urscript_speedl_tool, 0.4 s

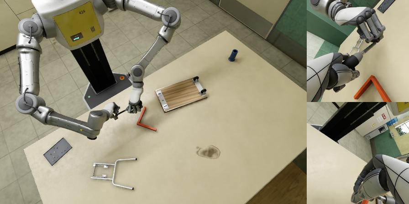R -270 1043 477, 37 93 3, -9 0 100, 0, tips 19 45 123, 20 56 124, 7 47 74, -11 44 66. L -133 1023 509, 26 94 -20, 43 7 90, 0, tips 25 -81 121, 25 -84 103, 5 -58 90, -12 -46 81. Base. Camera 1894, -4 88 47, 100 5 0

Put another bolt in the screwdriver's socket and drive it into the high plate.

speedl(in_tool([-0.007, 0.002, -0.001, 0.00, 0.00, 0.00]), a=5) # right
rq_move(255) # right
set_thumb([0.000, 0.000, 0.000]) # right
set_index([0.000, 0.000, 0.000]) # right
set_middle([0.000, 0.000, 0.000]) # right
set_ring([0.000, 0.000, 0.000]) # right
speedl(in_tool([0.000, 0.000, 0.000, 0.00, 0.00, 0.00]), a=5) # left
rq_move(255) # left
set_thumb([0.000, 0.000, 0.000]) # left
set_index([0.000, 0.000, 0.000]) # left
set_middle([0.000, 0.000, 0.000]) # left
set_ring([0.000, 0.000, 0.000]) # left
set_base([0.000, 0.000, 0.000])
